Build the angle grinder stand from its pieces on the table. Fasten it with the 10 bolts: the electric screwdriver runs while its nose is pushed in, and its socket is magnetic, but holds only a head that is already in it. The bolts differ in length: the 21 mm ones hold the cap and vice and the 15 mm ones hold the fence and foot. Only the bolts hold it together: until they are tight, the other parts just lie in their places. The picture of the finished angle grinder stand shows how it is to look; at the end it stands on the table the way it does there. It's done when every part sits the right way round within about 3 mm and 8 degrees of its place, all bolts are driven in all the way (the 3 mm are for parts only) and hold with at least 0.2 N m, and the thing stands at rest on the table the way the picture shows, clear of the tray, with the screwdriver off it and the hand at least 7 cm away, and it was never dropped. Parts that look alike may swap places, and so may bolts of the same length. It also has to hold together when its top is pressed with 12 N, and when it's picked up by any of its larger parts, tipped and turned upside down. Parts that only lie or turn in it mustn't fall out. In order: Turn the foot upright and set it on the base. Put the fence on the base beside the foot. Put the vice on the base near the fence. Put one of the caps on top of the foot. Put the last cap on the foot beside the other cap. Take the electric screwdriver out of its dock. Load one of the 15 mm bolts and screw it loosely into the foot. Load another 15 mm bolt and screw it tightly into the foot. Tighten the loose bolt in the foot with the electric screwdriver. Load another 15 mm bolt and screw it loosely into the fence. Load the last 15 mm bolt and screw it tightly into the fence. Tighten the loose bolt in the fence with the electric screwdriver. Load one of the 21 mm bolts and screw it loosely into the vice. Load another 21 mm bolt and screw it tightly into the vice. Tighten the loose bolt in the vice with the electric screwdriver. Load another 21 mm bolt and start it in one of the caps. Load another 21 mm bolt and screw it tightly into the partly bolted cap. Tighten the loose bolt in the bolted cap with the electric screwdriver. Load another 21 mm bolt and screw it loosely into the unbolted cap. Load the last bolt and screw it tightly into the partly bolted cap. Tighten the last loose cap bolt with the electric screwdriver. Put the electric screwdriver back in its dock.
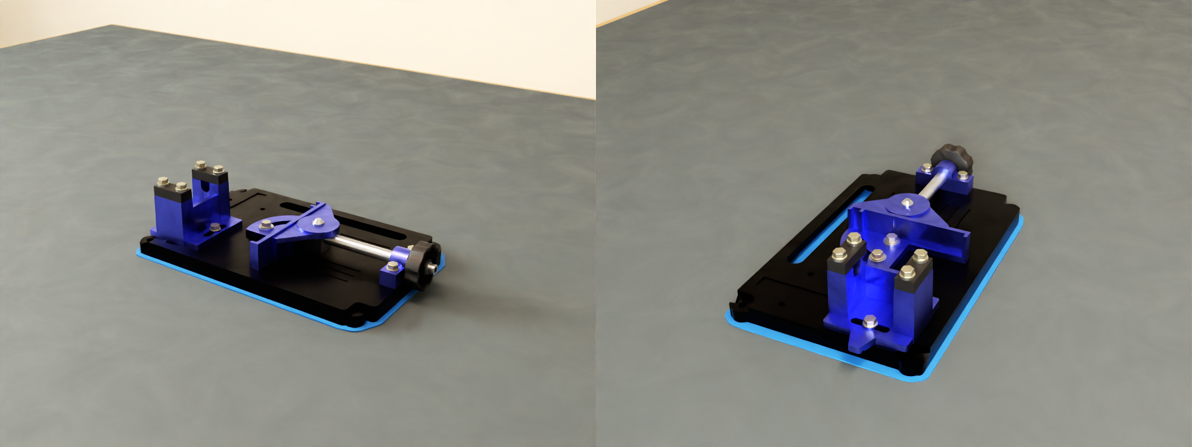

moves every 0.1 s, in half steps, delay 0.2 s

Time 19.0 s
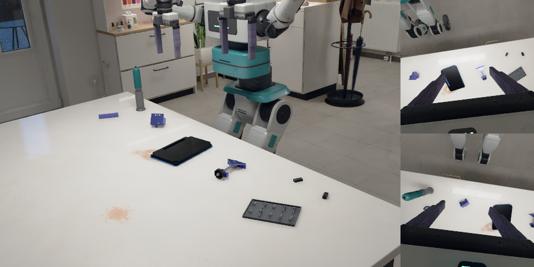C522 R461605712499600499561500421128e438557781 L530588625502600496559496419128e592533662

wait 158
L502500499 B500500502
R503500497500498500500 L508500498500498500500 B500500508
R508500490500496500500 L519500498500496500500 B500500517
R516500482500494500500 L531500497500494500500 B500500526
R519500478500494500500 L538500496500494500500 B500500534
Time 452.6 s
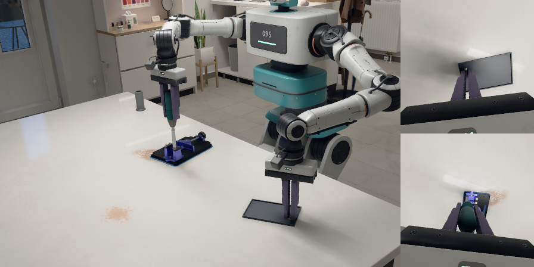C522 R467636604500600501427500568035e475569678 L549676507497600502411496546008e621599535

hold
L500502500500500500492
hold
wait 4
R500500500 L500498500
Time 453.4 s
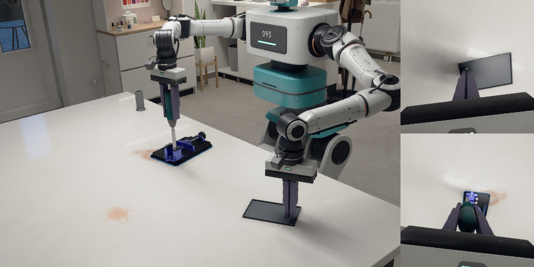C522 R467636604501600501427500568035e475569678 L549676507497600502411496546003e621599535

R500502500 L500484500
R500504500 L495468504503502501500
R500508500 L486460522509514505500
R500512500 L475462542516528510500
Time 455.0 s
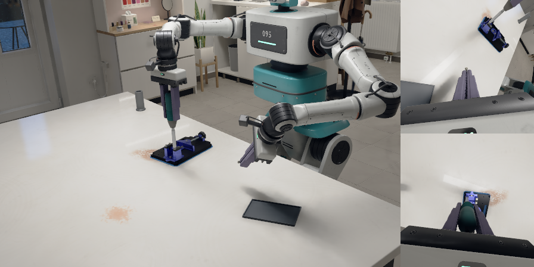C522 R467636604500600501427500568035e475569678 L521653557465571561514440579003e620605537

R521430497 L448466588509532566500
R538432496 L447468586506528566500
R559436495 L450468583506522566500
R572442493 L456470576505518564500
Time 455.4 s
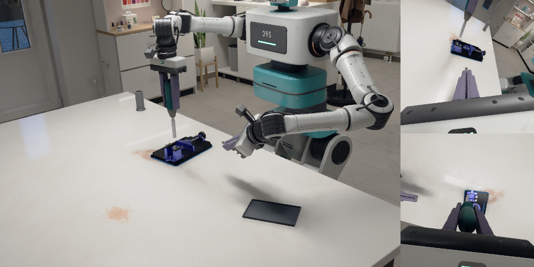C522 R468625603501600501427500568035e476564678 L510646577457547577561453563003e615616541

R574448492 L461474564504512556500
R569452492 L467478553501508546500
R561460494 L476484540500506533500
R550468494 L484488527501502522500
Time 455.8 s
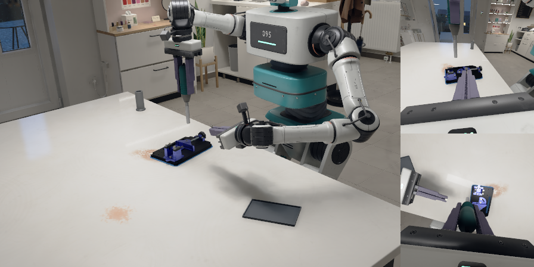C522 R483612602500600501426500568035e479557676 L502639593452522585584485552003e609628549

R536476497 L492496512501500511500
R523482498 L499500503
R511490499
hold
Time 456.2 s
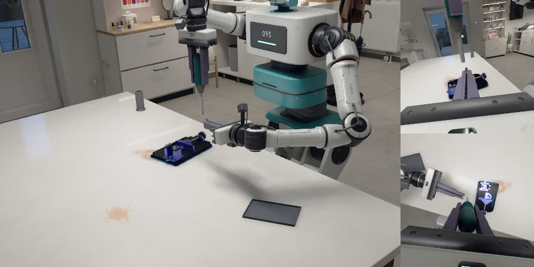C522 R494605601500600501427500568035e482553673 L499637599451513586587501549003e606633554

hold
hold
hold
hold
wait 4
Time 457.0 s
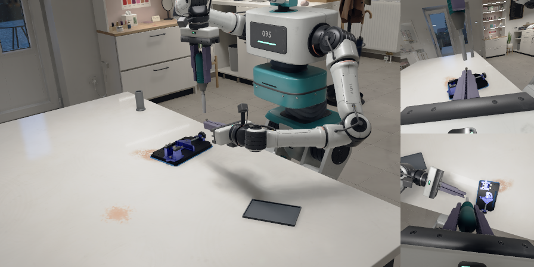C522 R495604601501600501426500568035e483552673 L499637599451513586587501549003e607633554

R502498499
R505504491
R509512482
R509516485
R505516491
R501512497 L501498502
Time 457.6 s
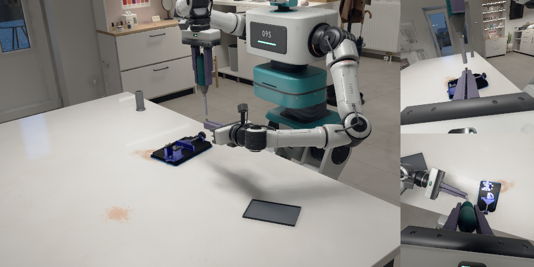C522 R496606598501600501426500568035e484553671 L499637599451513586587501549003e607633554

R501508502
R499506503 L500500500
R500504500
R500502500
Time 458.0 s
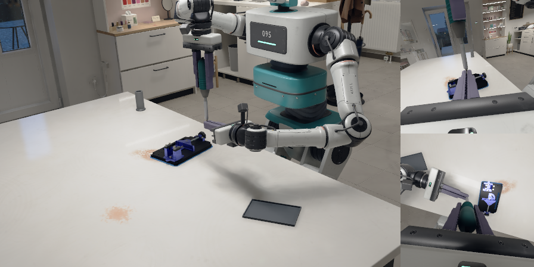C522 R497609598501600501427500568035e484554670 L499637599451513586587501549003e607633553

hold
hold
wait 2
R501502502
hold
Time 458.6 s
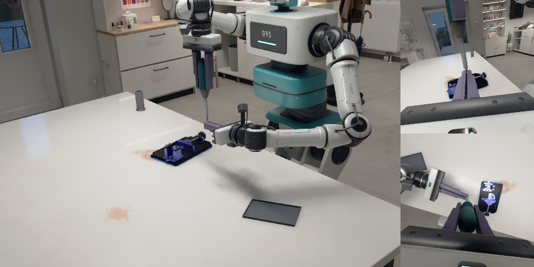C522 R496609598501600501427500568035e484554670 L499637599451514586587501549003e607633553

R502502504 L500496500503500501500
R502502504500500500500
R501504502
R500506500 L500496500501500502500
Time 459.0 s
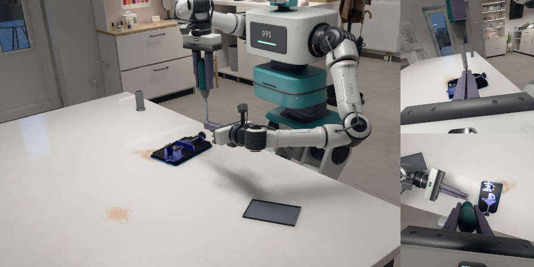C522 R497609598501600500427500568035e483554671 L499637599451513586587500549003e607633554

R499512498
R499518498 L500496500
R500518500
hold
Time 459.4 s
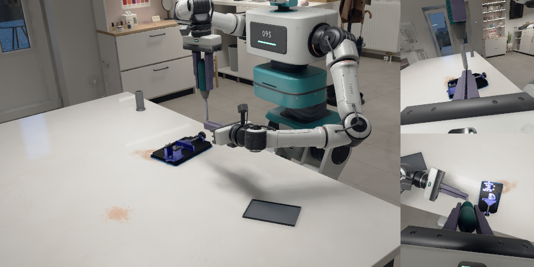C522 R497610598501600501427500568035e483555671 L499638599451514586587501549003e607633554

R498502501
R500496500
R500496500
R500498500
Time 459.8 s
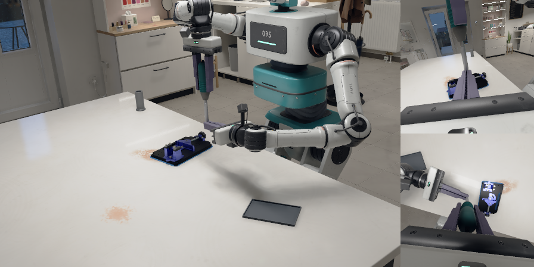C522 R497611598501600501426500568035e483555671 L499637599451513586587501549003e606633554

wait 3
L500500500500500500514
L500500500500500500512
hold
hold
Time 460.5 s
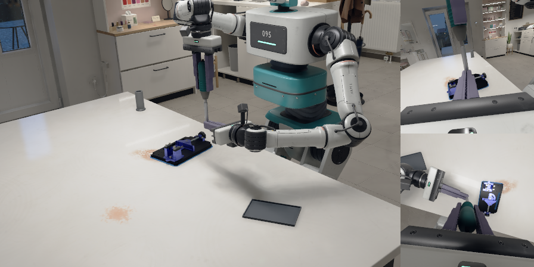C522 R497610598501600501427500568035e483555671 L499637599451513586587501549002e606633554

R499488498
R499472498
R492470502 L504502494
R472492511 L513502481
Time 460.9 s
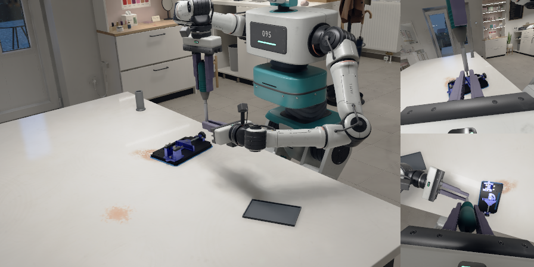C522 R496610598501600501427500568035e483555671 L499637599451513586587501549014e606633554

R451520518 L523502465497500497500
R438544522 L531500453488500492500
R434556524 L544500442475500485500
R435558526 L556502430457502474500
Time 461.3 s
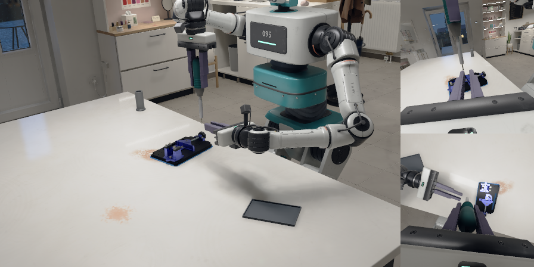C522 R491609600501600500427500568035e481555673 L501637595451514586587501549014e609632552

R440554523 L563502422444502464500
R447544518 L567500416438500460500
R458536515 L570498413437500459500
R474526510 L568496409438500460500
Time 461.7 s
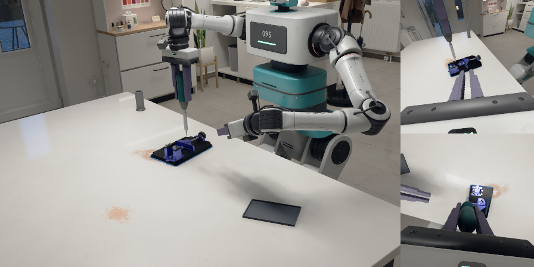C522 R476622605501600500426500568035e476562680 L512637581457547577587499549014e616617542

R487518506 L568496409438502460500
L570492413440502461500
L566490419444500464500
L558490429453500469500
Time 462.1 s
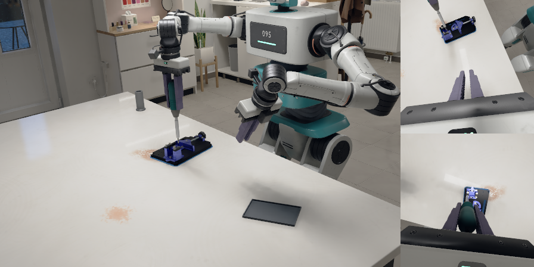C522 R470629607501600500427500568035e474566682 L526637562477587544586497550014e616601535

L546490446462502476500e486470493
L532494463472502482500e492468493
L520496477483502488500
L509498491493500494500
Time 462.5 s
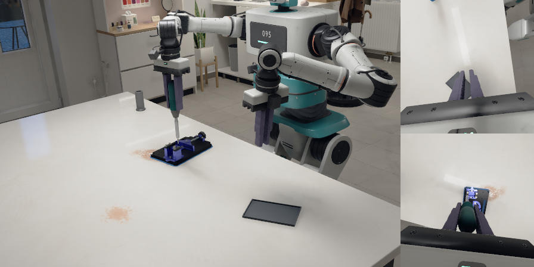C522 R470629607501600500427500568035e474566682 L539636547498600510585496552014e613594533

L501500497
hold
hold
hold
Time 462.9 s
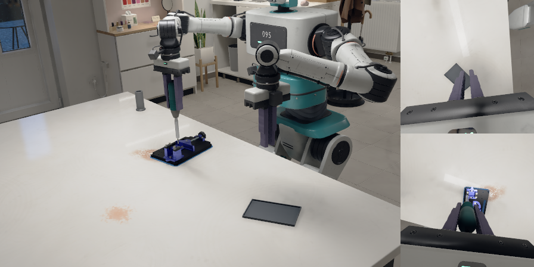C522 R470629607501600500427500568035e474566682 L541635544503600502585496552014e612592532

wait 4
R500498500
hold
R500500500
R500504500
R500508500
R500510500
R500508500
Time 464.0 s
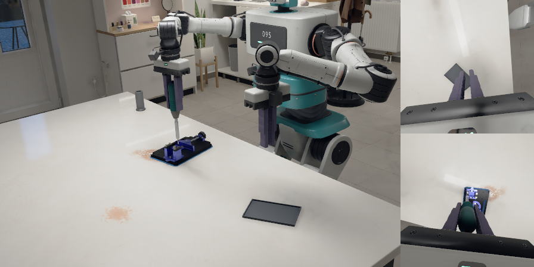C522 R470630607501600500427500568035e474566682 L541636544503600502585496552014e612592532

R502506499
R502504499
R500504500
R500504500
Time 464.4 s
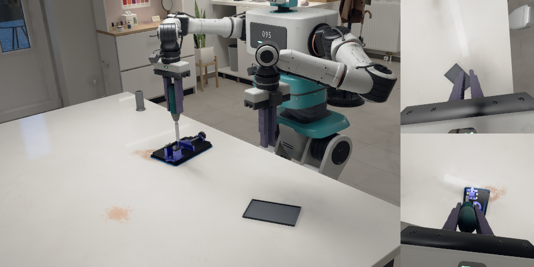C522 R470632607501600500427500568035e473567682 L541636544503600502585496552014e612592532

R500506500
R500506500
R500506500
R500506500
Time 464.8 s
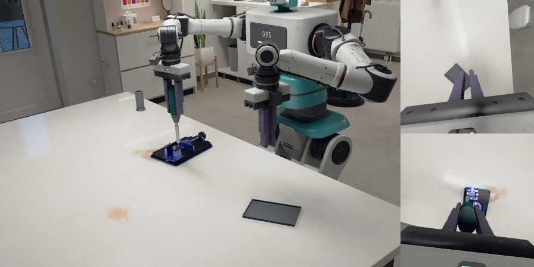C522 R470633607501600500427500568035e473568682 L541636544503600502585496552014e612592532

R500508500
R500508500
R500506500
R500504500
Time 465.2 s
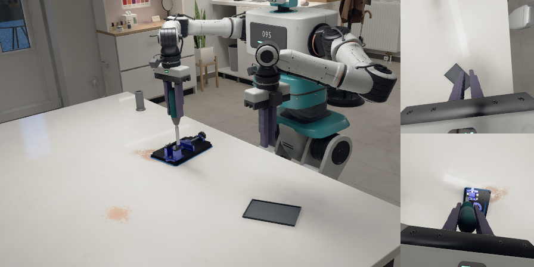C522 R470635607501600501427500568035e473569682 L541636544503600502585496552014e612592532

hold
R500498500
hold
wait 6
R499500498
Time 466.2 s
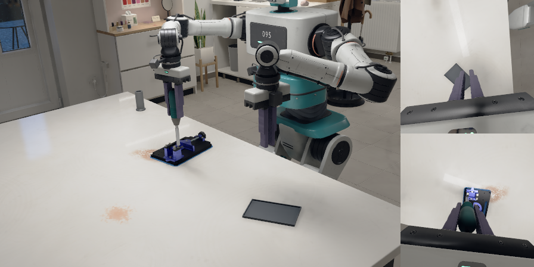C522 R470636607501600501427500568035e473570683 L541636544503600502585496552014e612592532

hold
R501500497
R502500499
R503500501
R502500504
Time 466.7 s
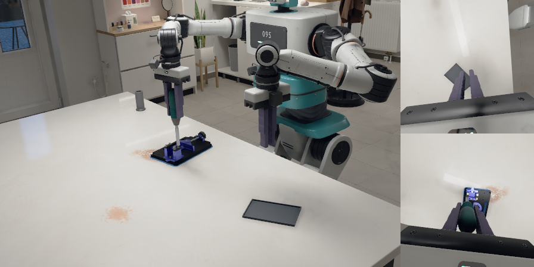C522 R470636607501600501427500568035e473570682 L541635544503600502585496552014e612592532

hold
R497498503
R496498502
R497498497
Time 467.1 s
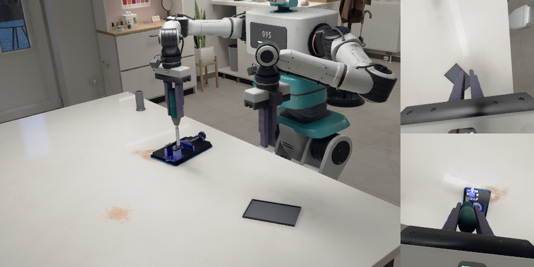C522 R470636607500600500427500568035e473570683 L541636544503600502585496552014e612592532

hold
R501500497
R502504499
R502508499
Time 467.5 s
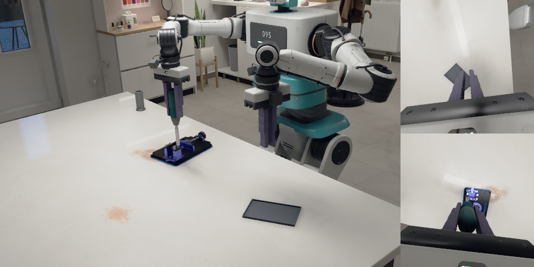C522 R470636607501600501427500568035e473570682 L541636544503600502585496552014e612592532

R500510500
R500512500
R500512500
hold
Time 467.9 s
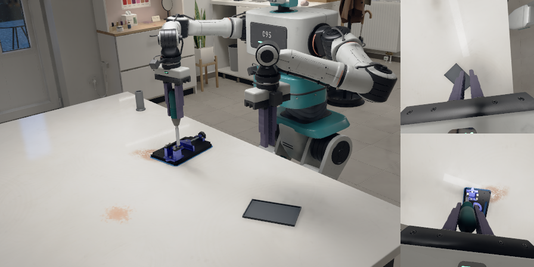C522 R470636607501600501427500568035e473570682 L541635544503600502585496552014e612592532

hold
hold
hold
hold
